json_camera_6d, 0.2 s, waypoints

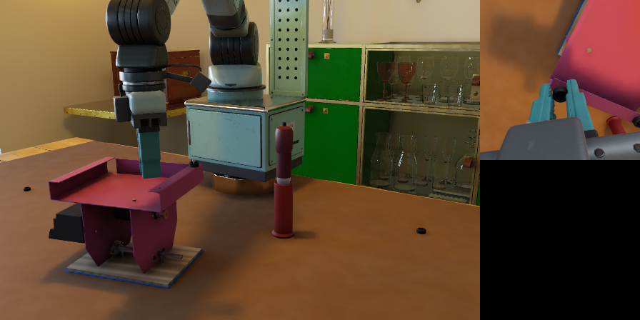R -142 12 764, 2 97 26, -30 -24 92, 18. Camera 417, -2 -97 -26
{"arm": {"position": [-0.142, 0.012, 0.764], "rotation": [-0.954, 0.098, -0.284, -0.300, -0.237, 0.924], "gripper": 0.018}}

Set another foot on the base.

{"arm": {"position": [-0.142, 0.019, 0.767], "rotation": [-0.953, 0.096, -0.286, -0.301, -0.237, 0.924], "gripper": 0.013}}
